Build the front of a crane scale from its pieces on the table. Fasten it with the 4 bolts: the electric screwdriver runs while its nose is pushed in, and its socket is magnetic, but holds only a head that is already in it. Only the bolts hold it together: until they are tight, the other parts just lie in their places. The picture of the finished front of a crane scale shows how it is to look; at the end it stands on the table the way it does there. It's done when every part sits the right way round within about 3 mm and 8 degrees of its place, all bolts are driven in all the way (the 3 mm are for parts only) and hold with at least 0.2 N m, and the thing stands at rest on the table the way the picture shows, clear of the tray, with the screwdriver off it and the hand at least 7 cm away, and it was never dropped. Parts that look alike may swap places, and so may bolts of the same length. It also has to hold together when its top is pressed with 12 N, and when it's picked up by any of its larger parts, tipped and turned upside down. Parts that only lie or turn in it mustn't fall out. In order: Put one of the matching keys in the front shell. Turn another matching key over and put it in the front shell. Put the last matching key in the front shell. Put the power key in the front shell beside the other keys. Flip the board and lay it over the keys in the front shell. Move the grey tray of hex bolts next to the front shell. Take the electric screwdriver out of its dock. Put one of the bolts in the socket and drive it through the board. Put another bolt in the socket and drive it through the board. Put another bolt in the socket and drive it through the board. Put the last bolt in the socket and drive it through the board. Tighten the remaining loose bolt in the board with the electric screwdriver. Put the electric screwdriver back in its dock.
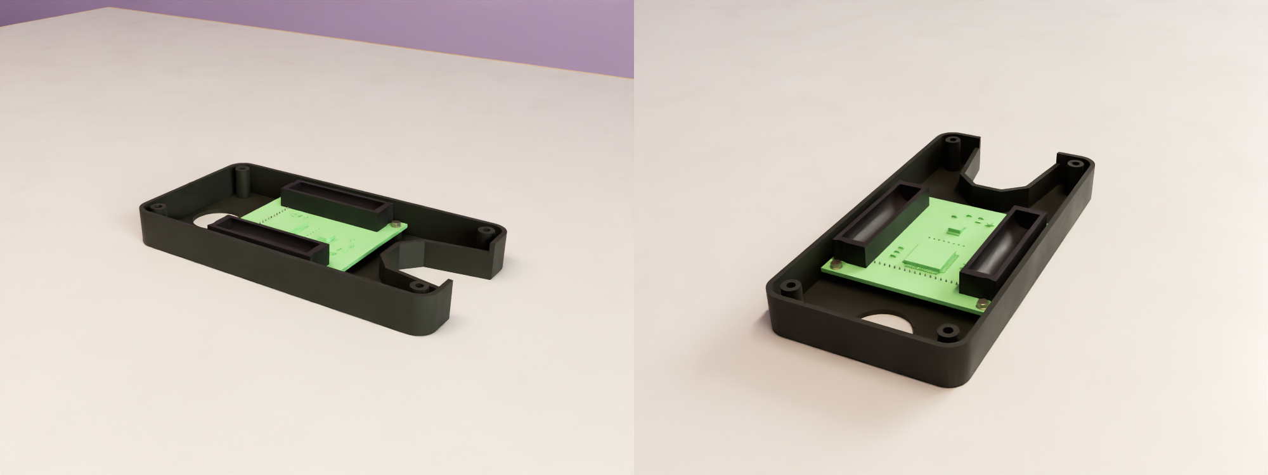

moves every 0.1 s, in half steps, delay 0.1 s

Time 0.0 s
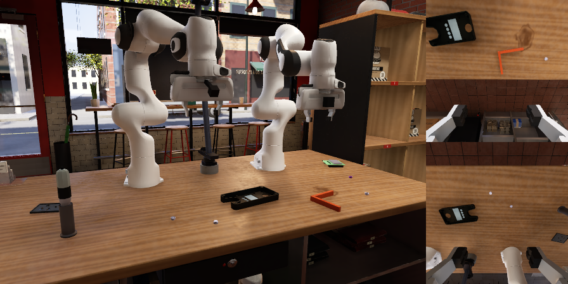C511 R491525478500600500407500464080e423451576 L600534519500600500594500535080e586452634

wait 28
R500500500500500500460
R497508501500500500460
R493520501500500500460
R489534500
R485546500500500500465
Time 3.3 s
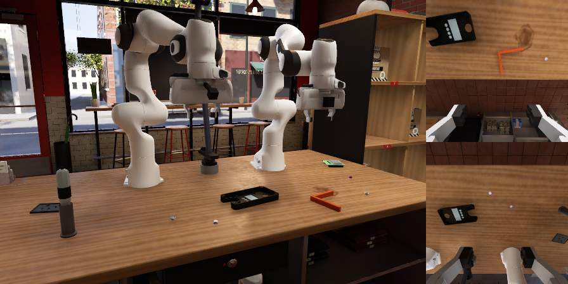C511 R490527478500600500407499464058e423451576 L600534519500600500594500535080e586452634

R478564501
R471582503
R468594504
R469596506
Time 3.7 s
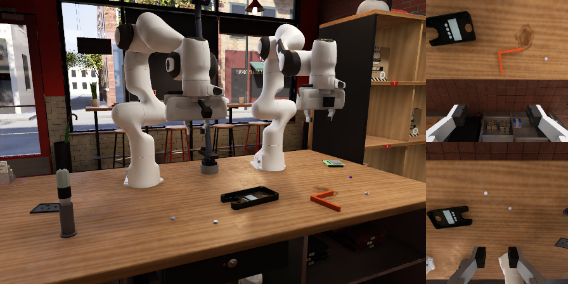C511 R485542479499600500407500464030e424451574 L600534519500600500594500535080e586452634

R471596507
R469596506
R470598504
R471600501
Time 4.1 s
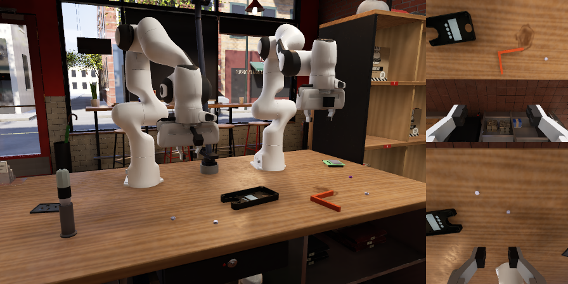C511 R478562480499600500407500464030e426452569 L600534519500600500594500535080e586452634

R471600501
R468598504
R470594504
R472590503
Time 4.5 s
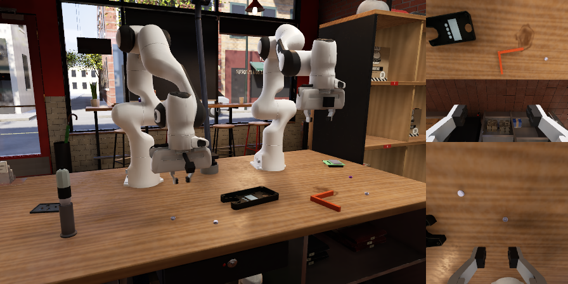C511 R472583480499600500407500464030e430455559 L600534519500600500594500535080e586452634

R477576503
R482560501
R487544501
R488532502
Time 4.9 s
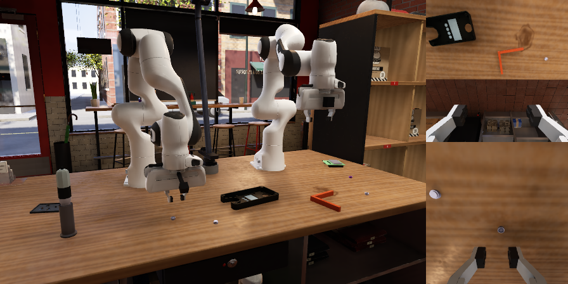C511 R468598481500600500407500464030e434460548 L600534519500600500594500535080e586452634

R493522501
R496516500
R497510501
hold
